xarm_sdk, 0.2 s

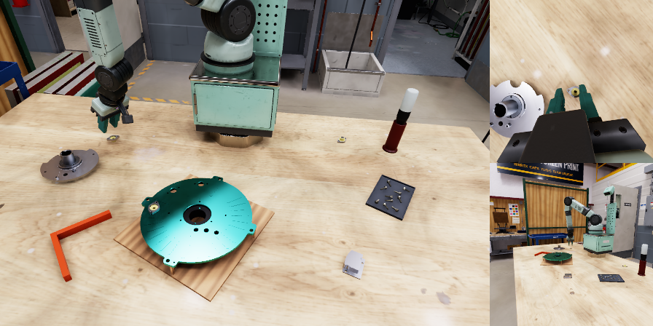R 120 -396 66, -22 -40 -89, -88 47 0, 29. Camera 916 107 600, -78 -6 -62, -11 99 3
arm.set_servo_cartesian([120.2, -396.3, 65.7, 179.7, -27.3, -118.1])
arm.set_gripper_position(267)

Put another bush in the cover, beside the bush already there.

arm.set_servo_cartesian([119.6, -396.6, 65.1, 179.6, -24.0, -113.6])
arm.set_gripper_position(366)
